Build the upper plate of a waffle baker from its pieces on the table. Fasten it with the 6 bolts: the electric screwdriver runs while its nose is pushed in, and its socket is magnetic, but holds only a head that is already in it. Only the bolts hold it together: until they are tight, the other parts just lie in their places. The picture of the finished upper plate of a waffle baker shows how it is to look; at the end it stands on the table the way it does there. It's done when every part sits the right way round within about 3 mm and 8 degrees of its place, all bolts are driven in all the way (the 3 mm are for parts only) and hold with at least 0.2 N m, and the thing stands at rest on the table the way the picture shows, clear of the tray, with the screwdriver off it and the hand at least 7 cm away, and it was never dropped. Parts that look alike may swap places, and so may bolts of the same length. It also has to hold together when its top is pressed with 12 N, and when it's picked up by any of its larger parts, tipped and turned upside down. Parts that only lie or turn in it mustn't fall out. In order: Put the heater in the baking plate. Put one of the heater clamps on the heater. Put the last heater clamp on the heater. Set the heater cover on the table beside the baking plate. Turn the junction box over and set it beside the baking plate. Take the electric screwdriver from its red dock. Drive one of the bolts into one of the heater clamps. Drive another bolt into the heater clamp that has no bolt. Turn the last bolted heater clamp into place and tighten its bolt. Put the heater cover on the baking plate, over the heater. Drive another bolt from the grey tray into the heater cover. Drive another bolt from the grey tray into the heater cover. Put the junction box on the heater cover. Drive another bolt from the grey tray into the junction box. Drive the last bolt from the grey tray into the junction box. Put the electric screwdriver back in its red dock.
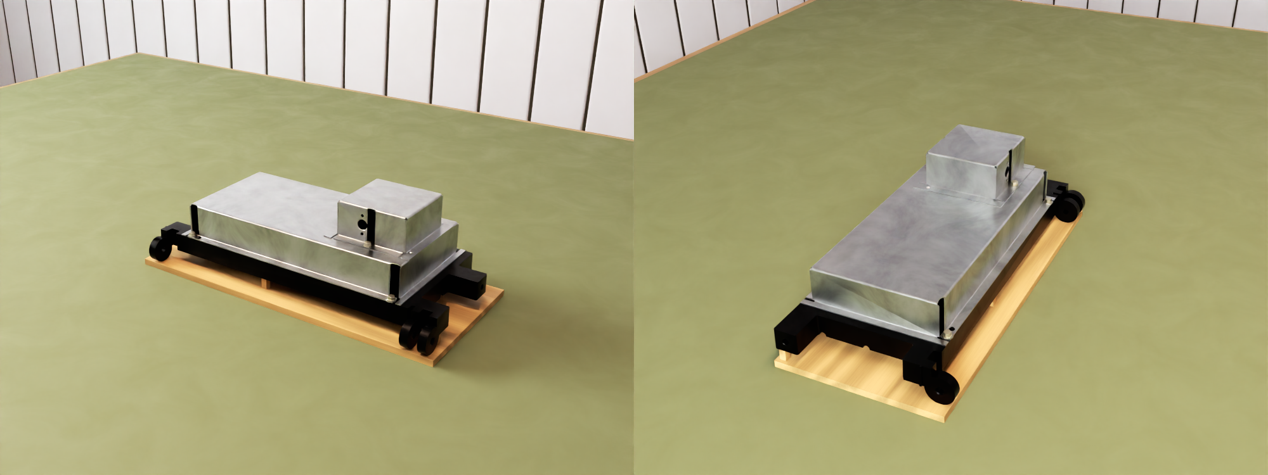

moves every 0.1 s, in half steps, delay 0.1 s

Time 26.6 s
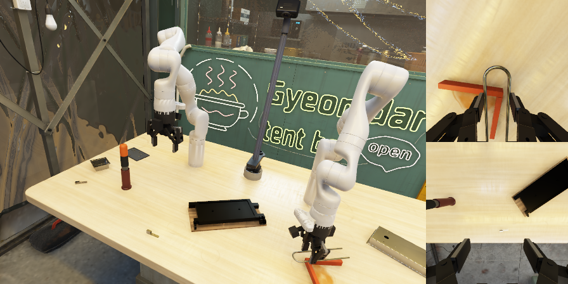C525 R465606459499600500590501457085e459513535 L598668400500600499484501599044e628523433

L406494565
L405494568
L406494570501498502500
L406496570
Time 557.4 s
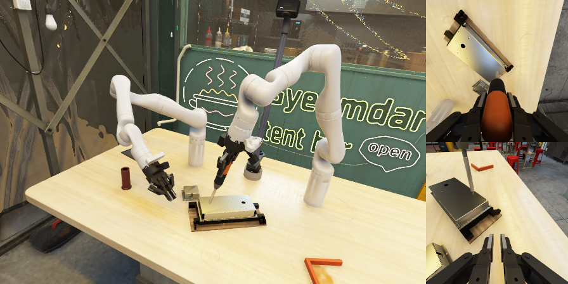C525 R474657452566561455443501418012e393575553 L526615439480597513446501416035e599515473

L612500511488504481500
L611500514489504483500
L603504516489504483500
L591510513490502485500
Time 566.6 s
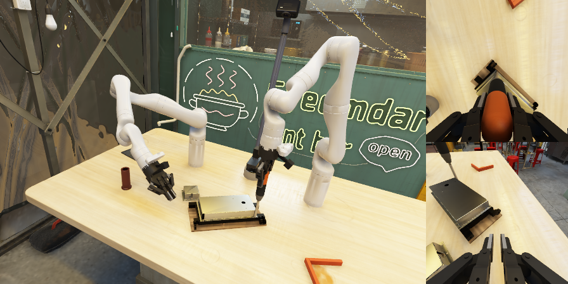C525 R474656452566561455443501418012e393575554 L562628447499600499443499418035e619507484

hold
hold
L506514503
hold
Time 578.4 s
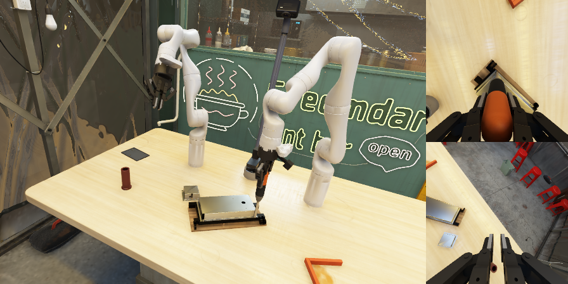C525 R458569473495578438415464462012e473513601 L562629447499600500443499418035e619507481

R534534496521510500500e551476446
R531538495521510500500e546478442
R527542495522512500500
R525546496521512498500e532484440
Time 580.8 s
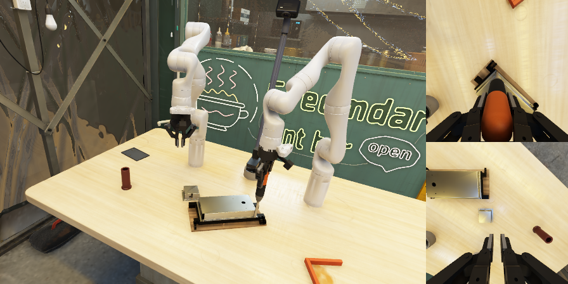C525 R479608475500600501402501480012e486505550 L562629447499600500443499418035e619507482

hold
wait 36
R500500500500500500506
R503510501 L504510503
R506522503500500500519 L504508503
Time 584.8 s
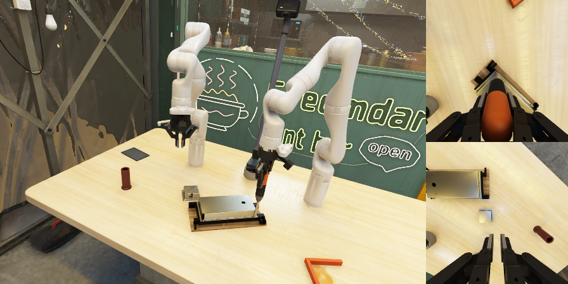C525 R479609475501600501402501481012e486505550 L562629447499600500443499418035e619507482

R513542507 L504500503
R516560510500500500517 L501492502
R521580509 L500482500
R524592508498500501519 L501468497
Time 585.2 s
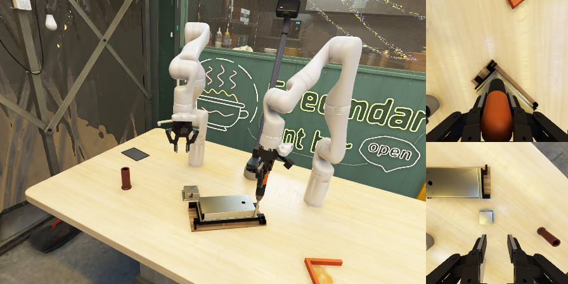C525 R481615476501600501402501481037e485505548 L562628447499600500443499418035e619507482

R528600510 L506452490
R529600512498500501512 L515450481
R527600513 L531452468
R529598512499500498505 L545452456
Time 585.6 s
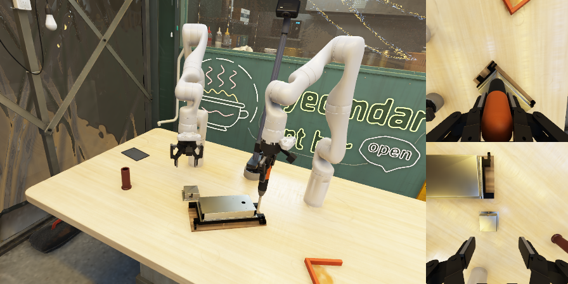C525 R486637478500600501402501481080e483507539 L564620445500600500443500418035e623506483

R528590510 L560458446
R526578507e496524437 L569462437501500497500
R519560506 L575466431
R510542506 L578468430
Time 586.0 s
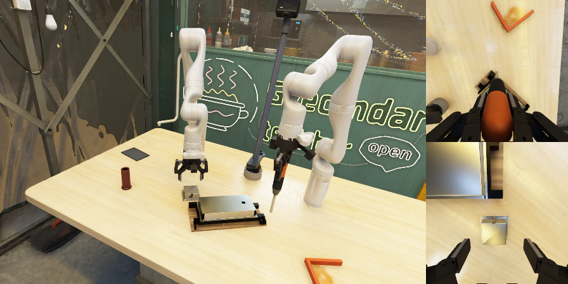C525 R492657480501600502402501481085e482512524 L575611434500600501443501418035e629505484

R506522503 L581470430
R501510502498500501500 L579472431
L571472438
L562474445
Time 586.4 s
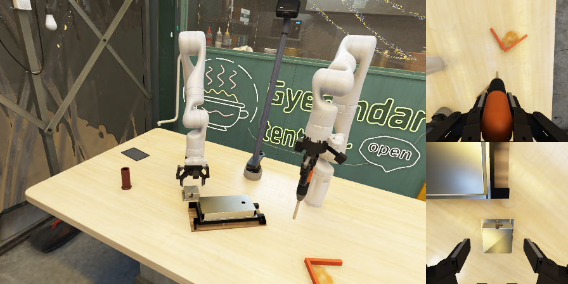C525 R493663481501600501402501481085e483514519 L592605420501600501443501418035e632505483

L547480457
L534486471
L517492484
L506496495
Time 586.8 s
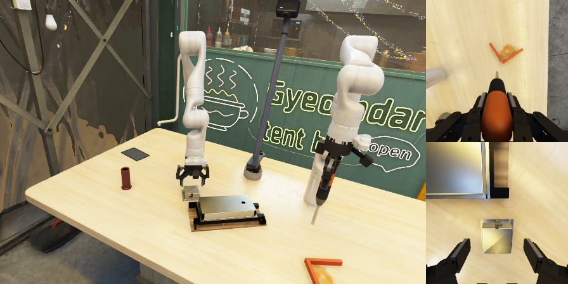C525 R493663481501600501402501481085e483514519 L603601411501600501443501418035e632505481

hold
L500498500
hold
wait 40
R500504504
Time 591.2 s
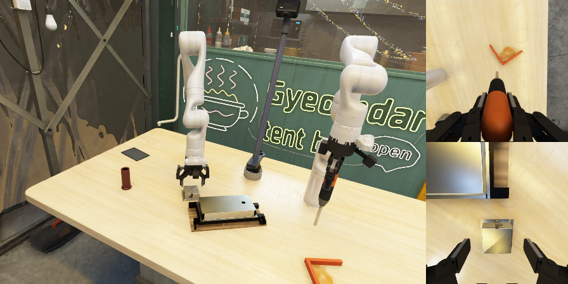C525 R493663481501600501402501481085e483514519 L604601410501600501443501418035e632505481

R498510510
R497516520
R496522522
R494530523
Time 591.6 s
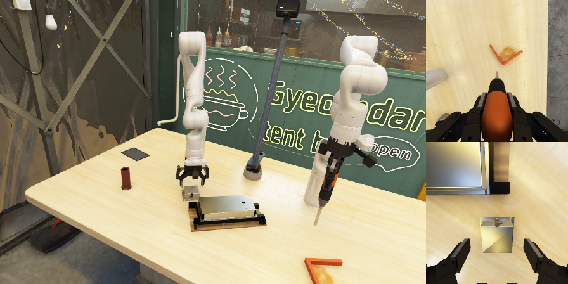C525 R493665484501600501402501481085e483515518 L604601410501600501443501418035e632505481

R494536519
R496538514
R499538507
R499530503
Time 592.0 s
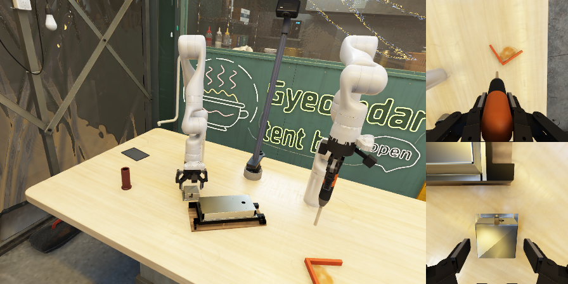C525 R492673487501600501402501481085e483518512 L604601410501600501443501418035e632505481

R501524502
R500516500
R500510500
hold
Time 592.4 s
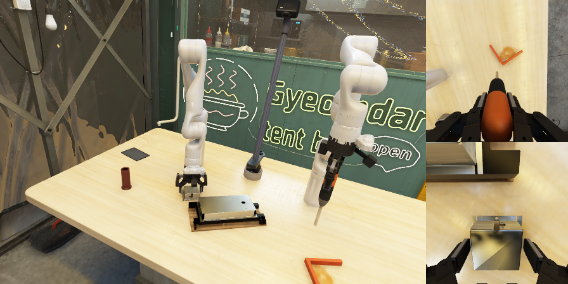C525 R492677487501600501402501481085e484521506 L604601410501600501443501418035e632505481

hold
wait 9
R500500500500500500460
R500500500500500500460
R500500500500500500460
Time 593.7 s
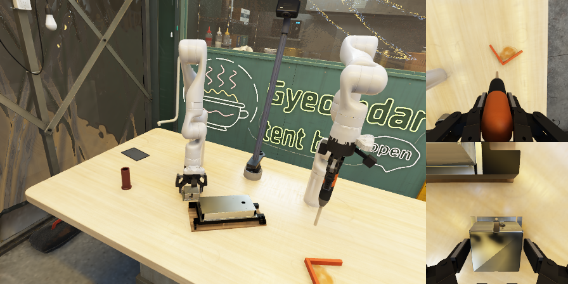C525 R492678487501600501402501481085e484521506 L604601410501600501443501418035e632505481

hold
R500500500500500500460
R500500500500500500490
R500500500500500500490
R500500500500500500490
hold
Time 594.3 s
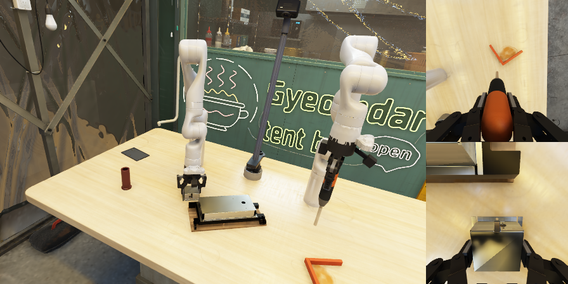C525 R492678487501600501402501481066e485521506 L604601410501600501443501418035e632505481

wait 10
R500496500
R500488500
R500474500
R500460500
R501444497
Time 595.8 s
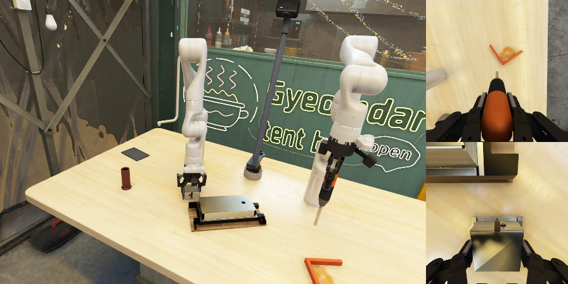C525 R492675488500600501402501481066e484520509 L604601410501600501443501418035e632505481

R501434497
R506432495
R512436493
R528448485
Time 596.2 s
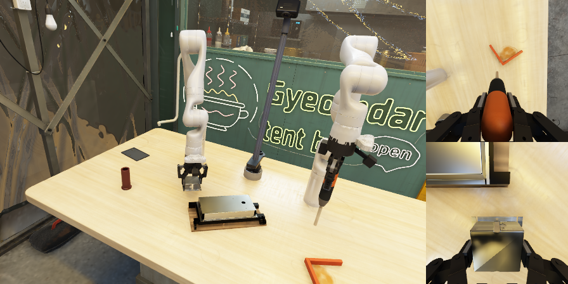C525 R492664487500600500402500481066e483512523 L604601410501600501443501418035e632505481

R546460476
R570478466
R587490459
R595498457
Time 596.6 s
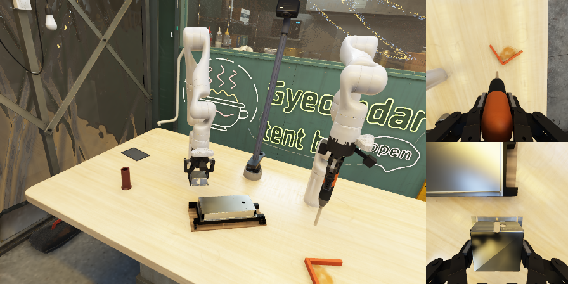C525 R500654484501600500402501481066e487510528 L604601410501600501443501418035e632505481

R598498455499498498500
R599500452
R600502450
R600502450
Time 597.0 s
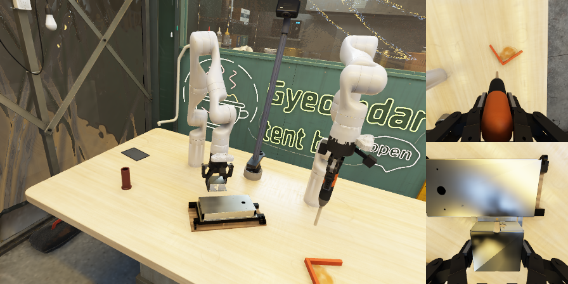C525 R522653473501600501402501480066e495514519 L604601410501600501443501418035e632505481

R597502452497500499500
R586506457
R572512465
R552516475
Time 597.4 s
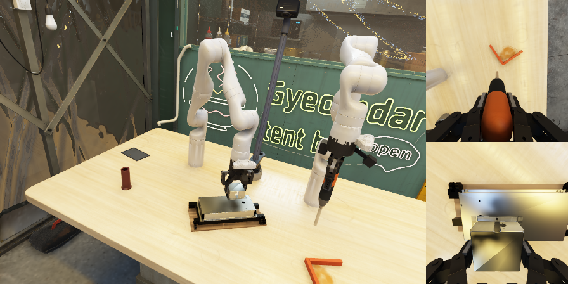C525 R540653464501600500402501481066e506520509 L604601410501600501443501418035e632505481

R535518484
R516516492
R506514499
R500506500
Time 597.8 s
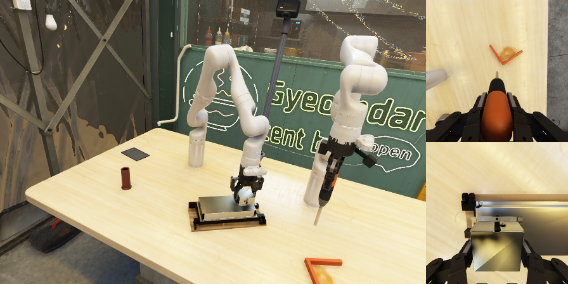C525 R550658459501600500402501480066e511524504 L604601410501600501443501418035e632505481

hold
hold
hold
hold
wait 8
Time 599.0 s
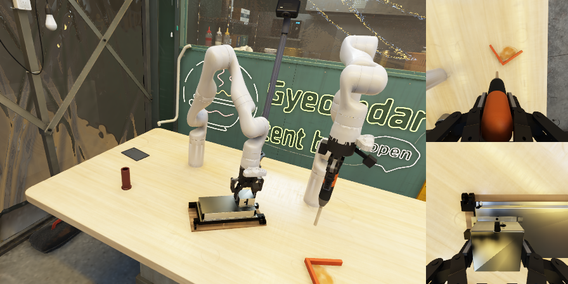C525 R550658459501600500402501480066e511524504 L604601410501600501443501418035e632505481

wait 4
R500502500
R497504499
R497506499
R497506499502500499500
hold
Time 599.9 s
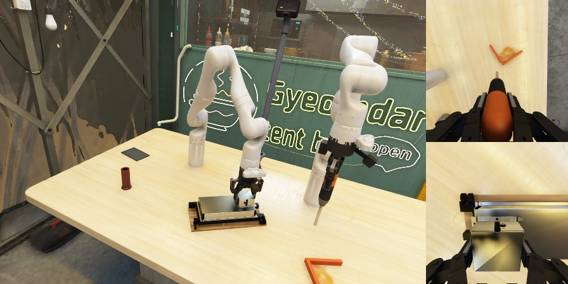C525 R550659459501600500402501480066e512525504 L604601410501600501443501418035e632505481

R498504501
hold
hold
hold
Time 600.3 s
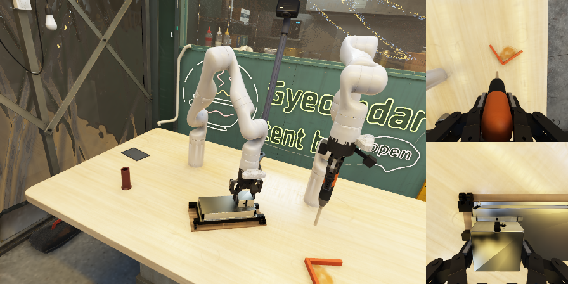C525 R550660459502600500402502480066e511525503 L604601410501600501443501418035e632505481

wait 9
R500502500
R500508500
R500512500
R500512500
R500514500
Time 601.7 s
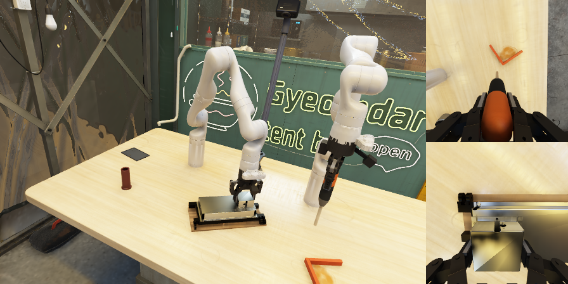C525 R550661459502600500402502480066e512526502 L604601410501600501443501418035e632505481

R500514500
hold
R500512500
R500510500
R499508498
R501506497
R502506499
hold
R503506501
hold
R501506502
hold
R499508503
hold
R498508501
hold
hold
R500508500
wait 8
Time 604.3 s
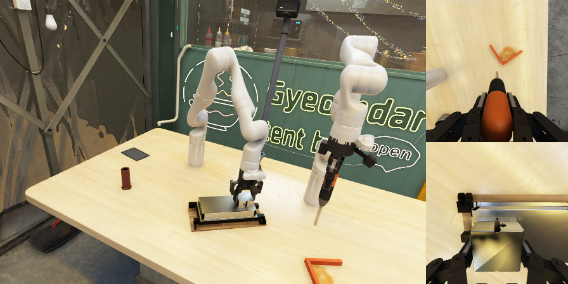C525 R550661459501600500402501480066e512526502 L604601410501600501443501418035e632505481

Re510502502
hold
hold
hold
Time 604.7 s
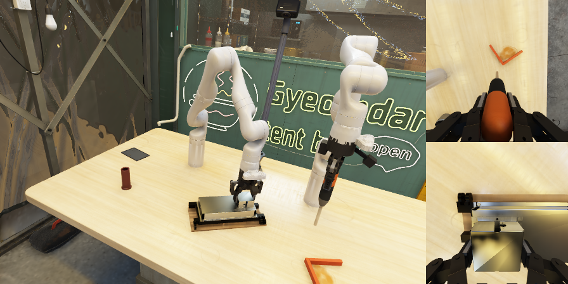C525 R550661459501600500402501480066e514526503 L604601410501600501443501418035e632505481

hold
hold
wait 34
R500508500500500500519
hold
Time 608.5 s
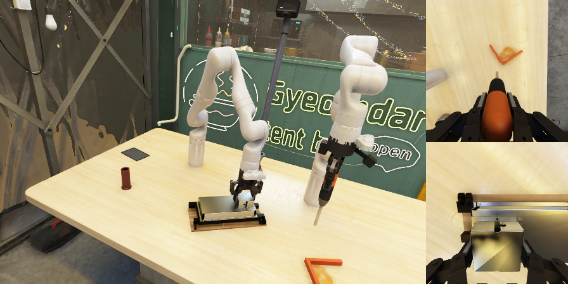C525 R550661459501600500402501480066e514526503 L604601410501600501443501418035e632505481

hold
hold
hold
R501496502
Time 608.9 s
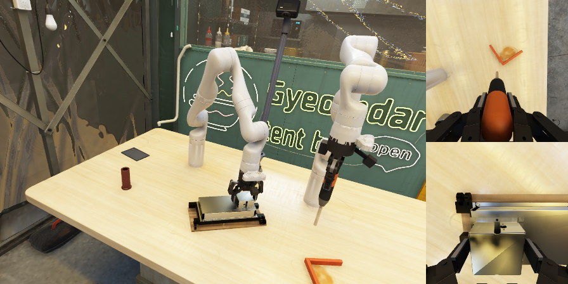C525 R550662459501600500402501480085e514526502 L604601410501600501443501418035e632505481

R501492502
R500484500
R497474499
R492464497
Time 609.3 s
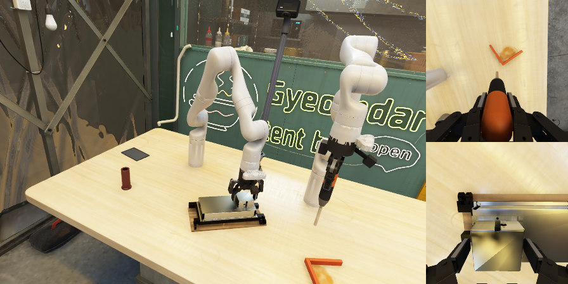C525 R550661460501600500402501480085e514525503 L604601410501600501443501418035e632505481

R483460498500502500495
R462462497500504500500
R439472496502504499490
R413490494502506499500
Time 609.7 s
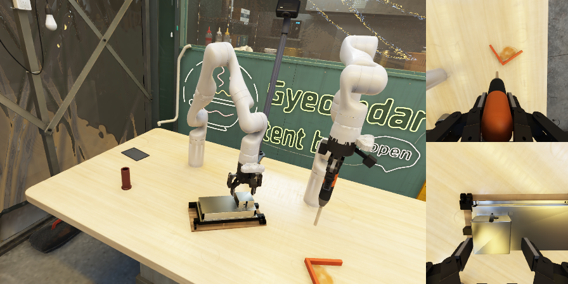C525 R548654459501600500402501481080e510521508 L604601410501600501443501418035e632505481

R397504493500506500493
R390512492500508500500
R388514493500508500493
R388512498500508500500
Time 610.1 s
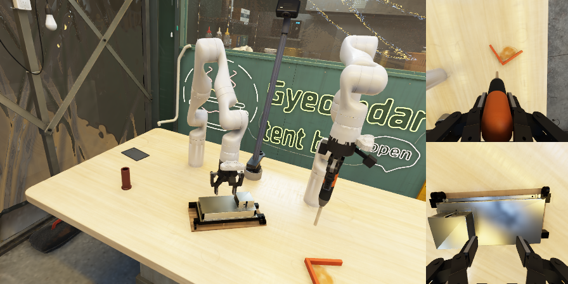C525 R529652458501600500401501485065e499519510 L604601410501600501443501418035e632505481

R388510502500506500496
R390506515500506500500
R392506527500506500500
R396504543
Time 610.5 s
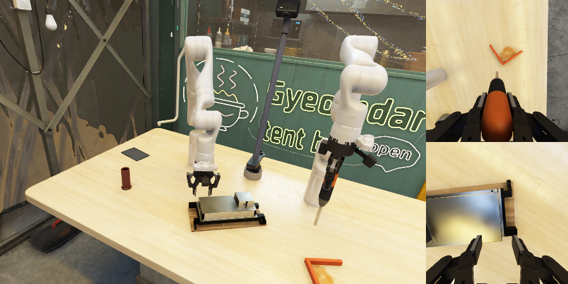C525 R502655458501600500400501491052e488518511 L604601410501600501443501418035e632505481

R400504555500502500494
R405502561500502500500
R405504564500504500500
R406504565501504502500
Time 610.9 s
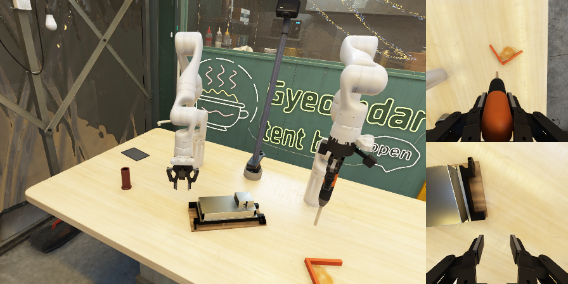C525 R481656469502600500400502493046e478515519 L604601410501600501443501418035e632505481

R406506567501504502494
R406506567
R404506566500504500500
R405506564
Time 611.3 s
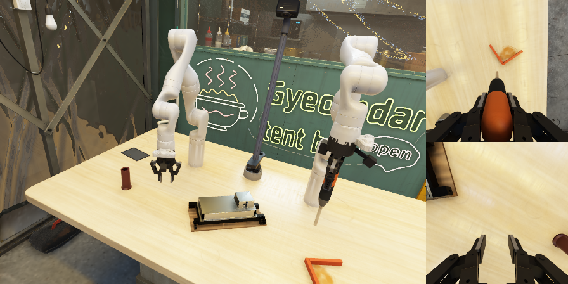C525 R461657482501600500400501495040e470513528 L604601410501600501443501418035e632505481

R404506562500502500494
R405506564502502499500
R404506566501504502500
R404506566501504502500
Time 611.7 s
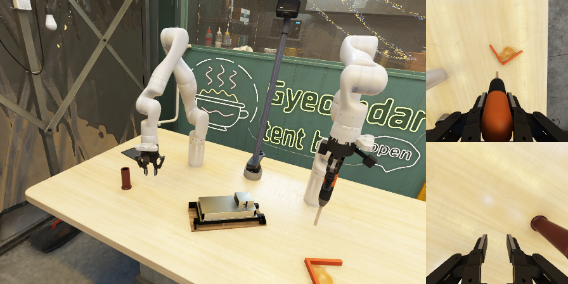C525 R443658494502600500400502497034e461513535 L604601410501600501443501418035e632505481

R406506565500504500494
R402504563
R401504561500502500500
R399504562501504502500
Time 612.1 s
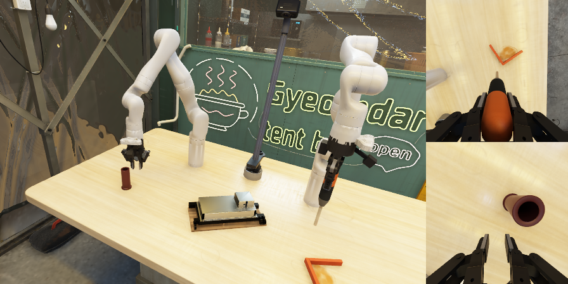C525 R423659508502600500400502500028e451515542 L604601410501600501443501418035e632505481

R406504565501504502494
R411504567
R424506571500504500500
R443508580
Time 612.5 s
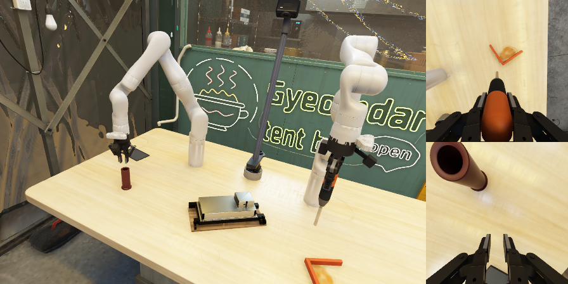C525 R400660523501600500400501501022e441518549 L604601410501600501443501418035e632505481

R462508592500504500496
R483510601500506500500
R496512608501506502500
R503514614501506502500
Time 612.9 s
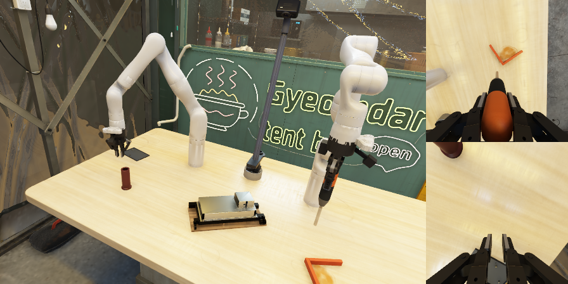C525 R392662542502600500400502505018e436520559 L604601410501600501443501418035e632505481

R503512614500506500494
R504510615500506500500
R506508614500506500500
R506510610500506500500
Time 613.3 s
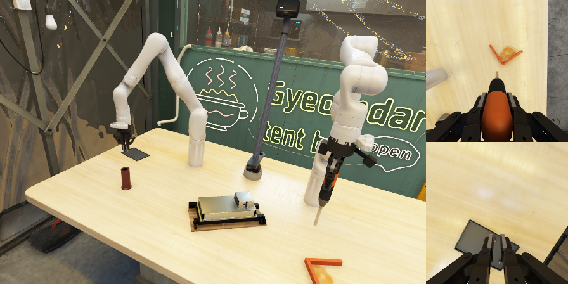C525 R392664562502600500400502508012e436520572 L604601410501600501443501418035e632505481

R504514597500506500500
R502522578
R500526556
R500524530503502501500
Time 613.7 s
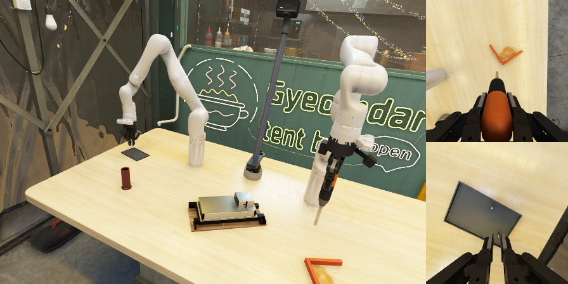C525 R393667586502600499401502513012e436523584 L604601410501600501443501418035e632505481

R499518512
hold
hold
R500500500500500500500
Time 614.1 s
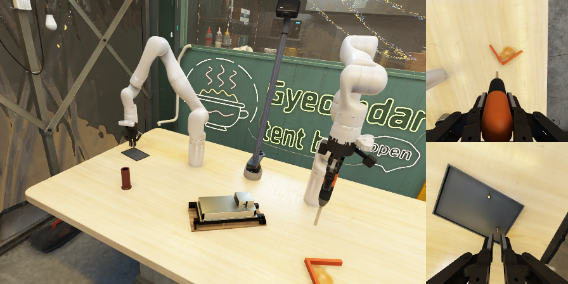C525 R393671590501600500401501514012e434525586 L604601410501600501443501418035e632505481

hold
hold
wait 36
R499500498500502500500
R497502495500504500500
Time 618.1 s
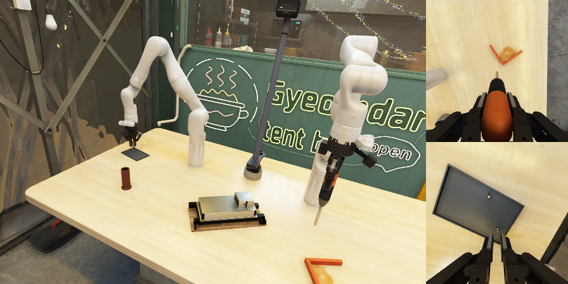C525 R393671590501600500401501514012e434525586 L604601410501600501443501418035e632505481

R496508488500506500500
R497512486500510500500
R499514485500512500500
R498514488500510500500
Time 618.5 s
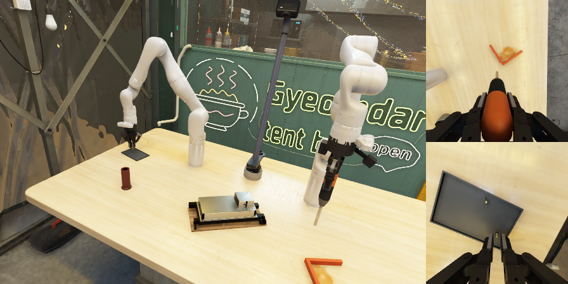C525 R392673588501600500402501520012e432526585 L604601410501600501443501418035e632505481

R497516490500506500500
R498514496
R499510498500502500500
R500508500
